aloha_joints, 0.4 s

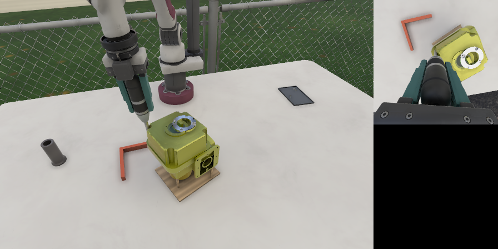R joints 21 33 67 -28 100 -38, 432 -152 263, -3 7 -100, 25 97 6, 36. Camera 866 -125 561, -74 15 -65, 22 97 -4
[0.366, 0.579, 1.166, -0.489, 1.742, -0.662, 0.45]

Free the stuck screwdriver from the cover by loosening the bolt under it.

[0.371, 0.584, 1.177, -0.470, 1.730, -0.665, 0.32]
